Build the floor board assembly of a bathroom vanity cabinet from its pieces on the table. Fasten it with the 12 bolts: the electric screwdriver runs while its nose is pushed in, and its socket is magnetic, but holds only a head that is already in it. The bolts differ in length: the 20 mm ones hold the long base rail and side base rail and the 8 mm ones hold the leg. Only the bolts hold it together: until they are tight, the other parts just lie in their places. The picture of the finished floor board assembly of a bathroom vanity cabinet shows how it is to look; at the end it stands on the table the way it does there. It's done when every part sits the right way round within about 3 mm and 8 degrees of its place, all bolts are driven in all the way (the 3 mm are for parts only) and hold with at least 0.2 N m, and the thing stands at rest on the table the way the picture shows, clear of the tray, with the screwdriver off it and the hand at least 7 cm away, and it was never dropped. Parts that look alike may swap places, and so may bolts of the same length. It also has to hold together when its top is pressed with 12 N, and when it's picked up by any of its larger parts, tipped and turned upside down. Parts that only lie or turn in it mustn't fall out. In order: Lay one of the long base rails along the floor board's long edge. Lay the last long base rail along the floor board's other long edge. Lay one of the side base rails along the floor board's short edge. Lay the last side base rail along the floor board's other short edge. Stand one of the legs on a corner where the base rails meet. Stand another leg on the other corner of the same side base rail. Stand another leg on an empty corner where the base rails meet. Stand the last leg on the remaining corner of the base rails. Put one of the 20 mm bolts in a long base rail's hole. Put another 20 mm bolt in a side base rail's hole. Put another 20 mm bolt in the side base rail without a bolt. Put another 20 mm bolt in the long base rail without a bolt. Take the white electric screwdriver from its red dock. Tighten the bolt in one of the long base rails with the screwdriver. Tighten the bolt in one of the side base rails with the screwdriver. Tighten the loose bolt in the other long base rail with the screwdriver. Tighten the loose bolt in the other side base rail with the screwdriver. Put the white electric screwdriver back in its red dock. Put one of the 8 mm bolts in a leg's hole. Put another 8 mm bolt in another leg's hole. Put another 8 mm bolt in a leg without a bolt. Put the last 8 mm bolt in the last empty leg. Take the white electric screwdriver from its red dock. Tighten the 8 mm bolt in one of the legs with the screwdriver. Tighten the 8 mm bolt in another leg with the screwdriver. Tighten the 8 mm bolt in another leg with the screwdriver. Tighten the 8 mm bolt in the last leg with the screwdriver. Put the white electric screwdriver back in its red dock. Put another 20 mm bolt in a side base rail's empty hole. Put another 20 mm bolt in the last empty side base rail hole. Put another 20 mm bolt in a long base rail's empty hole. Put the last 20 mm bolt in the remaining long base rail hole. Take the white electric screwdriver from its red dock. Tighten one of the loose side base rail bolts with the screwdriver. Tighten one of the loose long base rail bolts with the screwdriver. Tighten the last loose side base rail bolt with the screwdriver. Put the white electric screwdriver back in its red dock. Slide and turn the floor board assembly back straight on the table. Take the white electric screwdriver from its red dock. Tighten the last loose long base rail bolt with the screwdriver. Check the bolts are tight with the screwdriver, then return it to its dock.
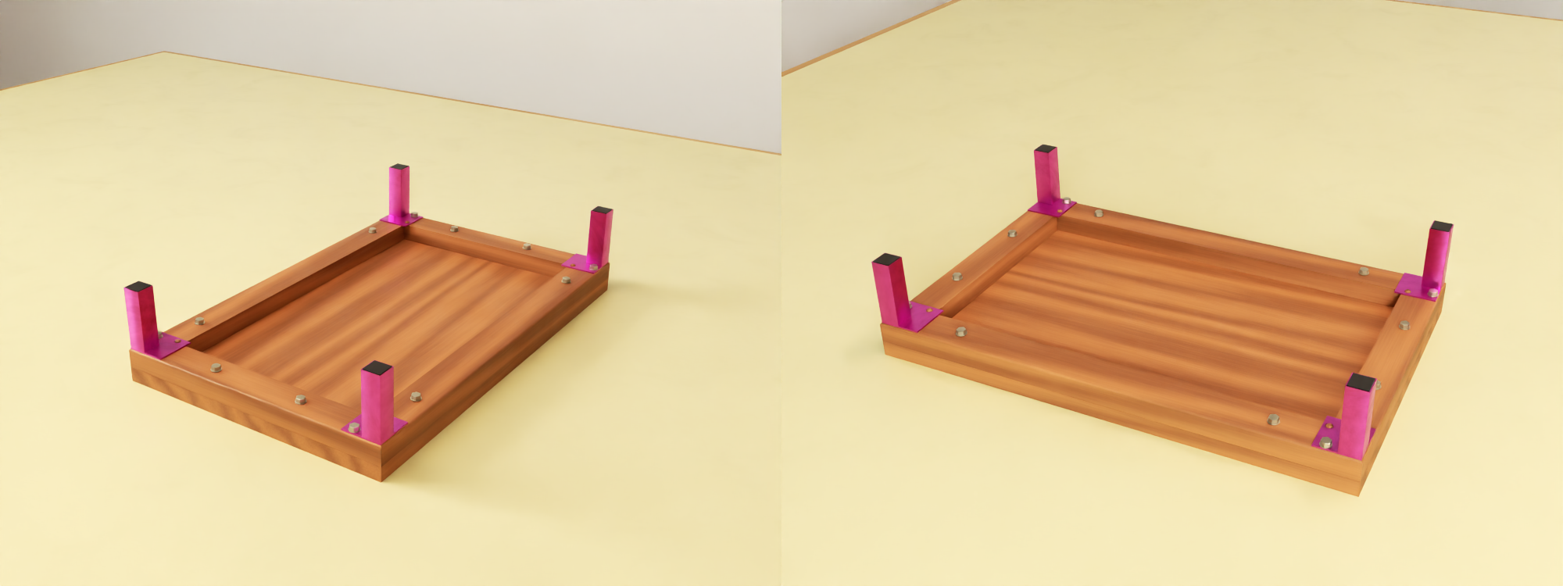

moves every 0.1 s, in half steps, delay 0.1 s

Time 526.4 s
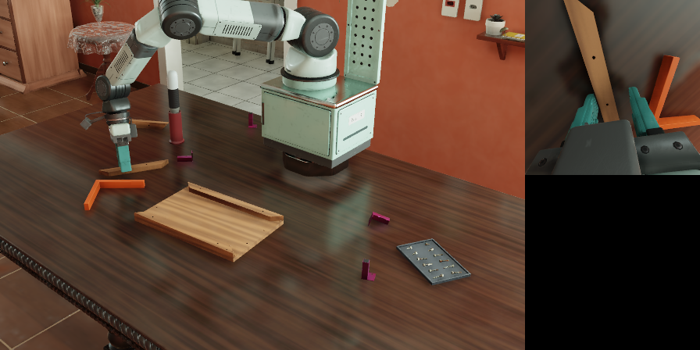C528 R401712648508597477531476408048e449599635

R499508504529500510500
R499506504522500507500
R499506502516500505500
R499502502509500504500
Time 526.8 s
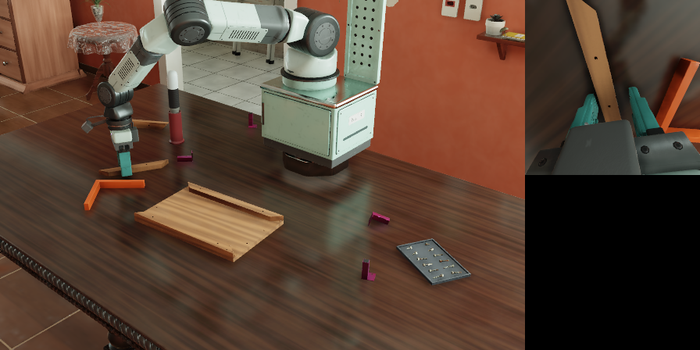C528 R401713649501600497532496405048e454600624

hold
hold
hold
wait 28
R498500503500498500500
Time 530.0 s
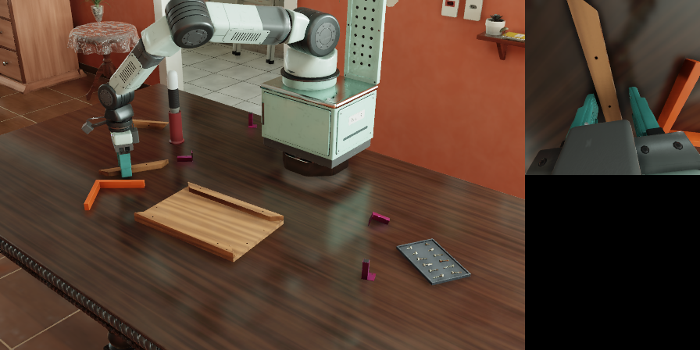C528 R401713649500600501532501405048e455601622

R497500508500496500500
R497500508500496500460
R499500504500498500460
R500500500500500500460
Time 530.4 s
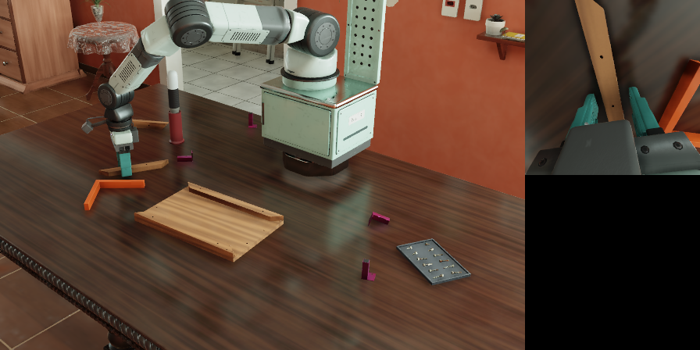C528 R400714650500600501534501406046e455601623

R500500500500500500461
hold
hold
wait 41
R500494500
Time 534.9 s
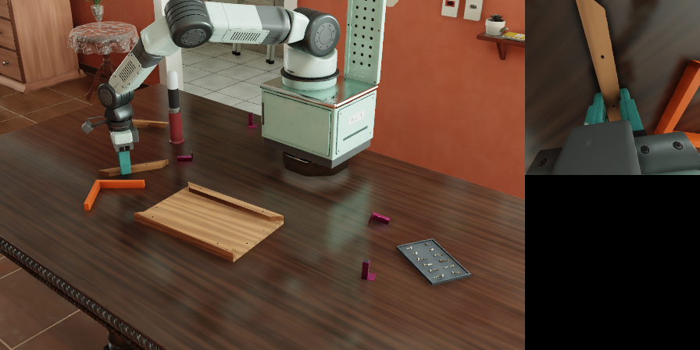C528 R400714650500600501534501406023e455601623

R500484500
R502470497
R505460492500498500500
R513456477500492500500
